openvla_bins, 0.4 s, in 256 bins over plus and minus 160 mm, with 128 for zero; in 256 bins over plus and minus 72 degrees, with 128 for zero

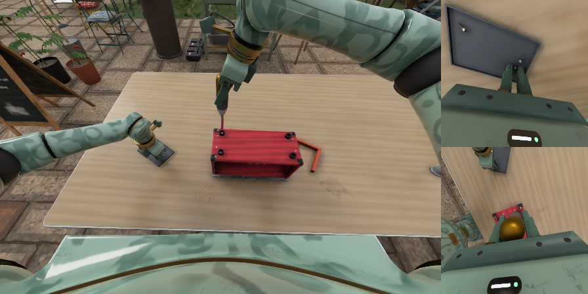R 1 -141 408, -34 45 82, 19 -82 53, 34. L -272 46 652, 0 54 84, 87 42 -27, 11. Base. Head 0 57. Camera 590, 0 -54 -84

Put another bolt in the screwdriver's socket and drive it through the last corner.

128 128 128 128 128 128 55 125 130 121 128 128 128 25 128 128 128 128 128
